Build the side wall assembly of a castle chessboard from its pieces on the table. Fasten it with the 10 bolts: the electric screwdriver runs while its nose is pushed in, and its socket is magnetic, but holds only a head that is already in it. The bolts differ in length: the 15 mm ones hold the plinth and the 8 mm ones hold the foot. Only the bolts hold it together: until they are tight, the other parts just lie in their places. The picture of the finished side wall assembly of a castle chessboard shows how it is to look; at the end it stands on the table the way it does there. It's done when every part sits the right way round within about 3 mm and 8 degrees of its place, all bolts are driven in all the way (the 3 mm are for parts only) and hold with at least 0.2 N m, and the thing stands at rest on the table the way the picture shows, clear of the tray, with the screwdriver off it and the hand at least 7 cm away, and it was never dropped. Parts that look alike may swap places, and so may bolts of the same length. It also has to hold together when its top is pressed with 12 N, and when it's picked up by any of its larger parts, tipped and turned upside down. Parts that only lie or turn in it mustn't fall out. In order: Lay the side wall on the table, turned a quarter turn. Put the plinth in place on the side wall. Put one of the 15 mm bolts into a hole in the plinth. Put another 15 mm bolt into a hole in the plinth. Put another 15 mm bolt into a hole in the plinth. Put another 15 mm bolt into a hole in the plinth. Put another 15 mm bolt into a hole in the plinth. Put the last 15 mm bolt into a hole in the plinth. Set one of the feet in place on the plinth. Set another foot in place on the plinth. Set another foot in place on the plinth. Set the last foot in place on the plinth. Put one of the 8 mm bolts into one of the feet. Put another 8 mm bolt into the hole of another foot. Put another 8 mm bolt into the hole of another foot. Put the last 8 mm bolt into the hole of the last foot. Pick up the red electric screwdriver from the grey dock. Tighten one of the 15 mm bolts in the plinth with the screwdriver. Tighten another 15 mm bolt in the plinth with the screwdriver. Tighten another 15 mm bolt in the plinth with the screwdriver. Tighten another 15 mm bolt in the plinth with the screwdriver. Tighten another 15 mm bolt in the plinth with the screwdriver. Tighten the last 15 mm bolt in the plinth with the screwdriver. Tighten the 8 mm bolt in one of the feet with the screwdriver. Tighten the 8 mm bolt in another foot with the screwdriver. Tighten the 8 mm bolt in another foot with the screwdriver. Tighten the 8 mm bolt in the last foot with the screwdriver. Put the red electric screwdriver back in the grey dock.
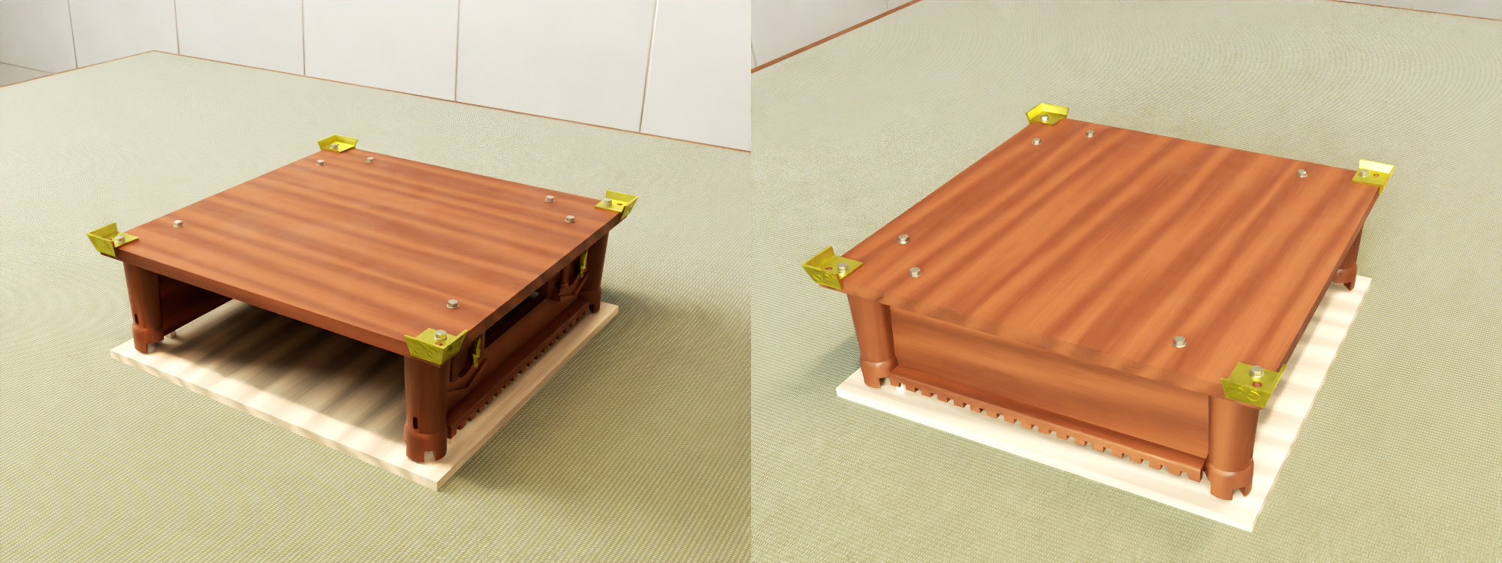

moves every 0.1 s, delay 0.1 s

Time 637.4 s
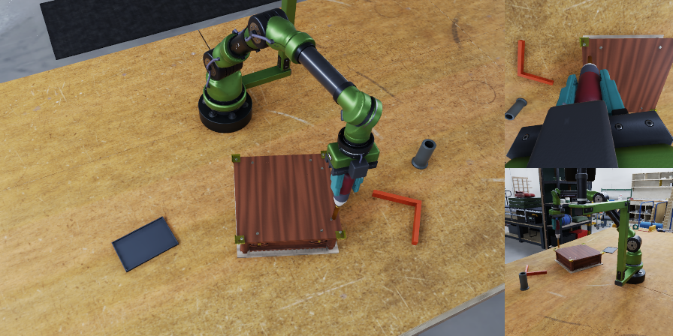C554 R551708389502599490403499476033e508656460

hold
hold
hold
hold
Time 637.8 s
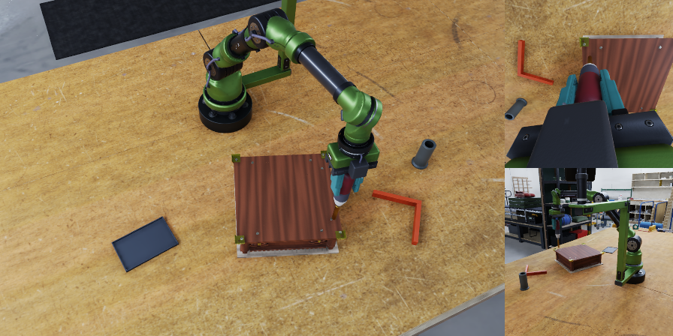C554 R551708389502599490403499476033e508656460

R500500501
R499501502
R499502503
R500503504
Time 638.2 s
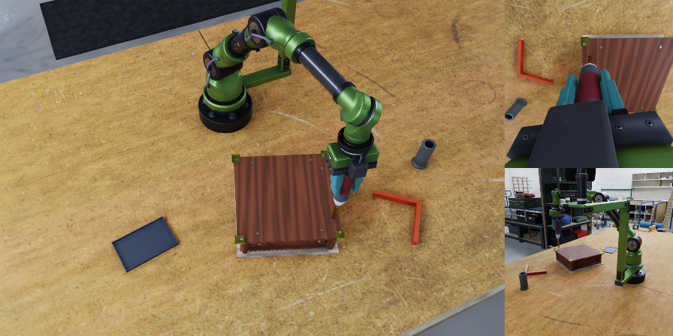C554 R550708389502599490403499476033e508656460

R500504504
R500503503499500499500
R500503502
R500503501500500500500
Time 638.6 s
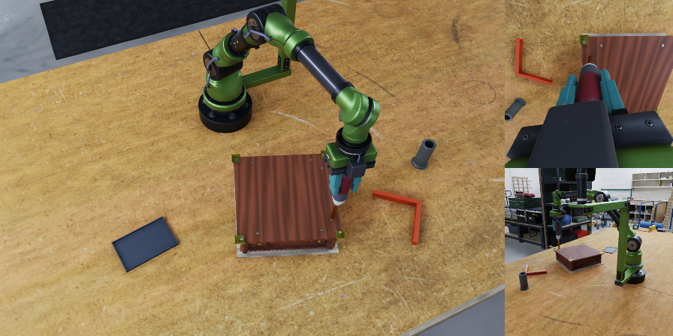C554 R550710390502599489403500476033e507654462

R500502500
R499502500
R499502500
R500501500
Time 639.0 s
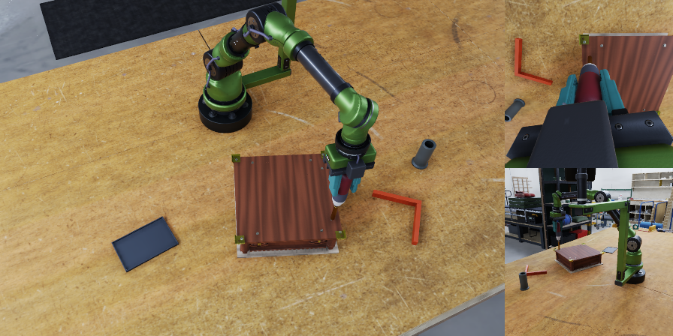C554 R550712391502599489403500476033e507654462

R500501500
R499502500
hold
R500502500
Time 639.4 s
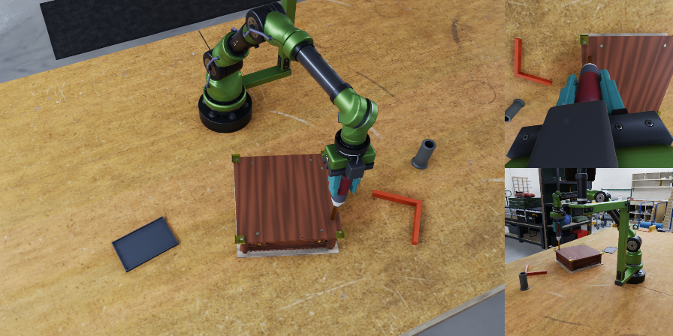C554 R550712391502599489403500476033e506654462

hold
hold
hold
hold
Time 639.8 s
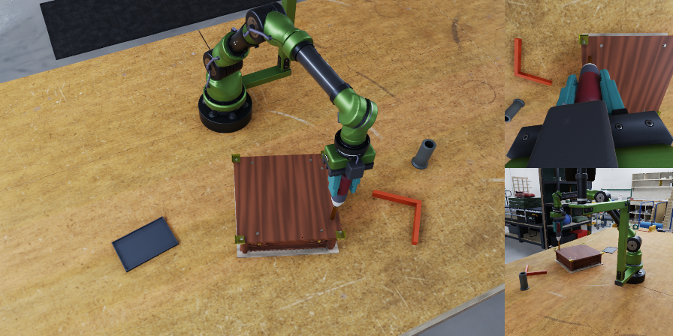C554 R550712391502599489403500476033e506654462

hold
R500503501
R499503501
R499503501
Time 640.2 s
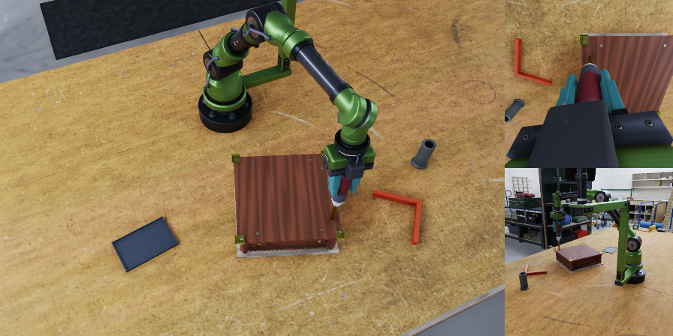C554 R550712391502599489403500476033e506654462

R499504501
hold
hold
R500504500
